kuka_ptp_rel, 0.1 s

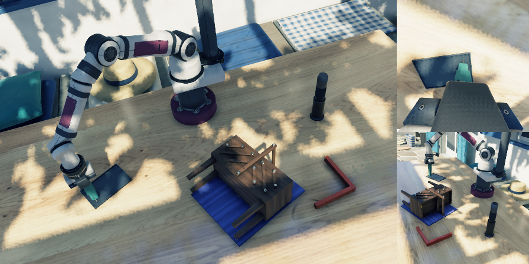R joints 55 54 80 -14 52 -85, 278 -395 22, 0 0 -100, 28 -96 0, 0. Camera 971 -83 947, -67 5 -74, 24 96 -14

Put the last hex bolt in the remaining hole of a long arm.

PTP_REL {A1 0.00, A2 -0.14, A3 0.31, A4 0.06, A5 -0.21, A6 0.06}
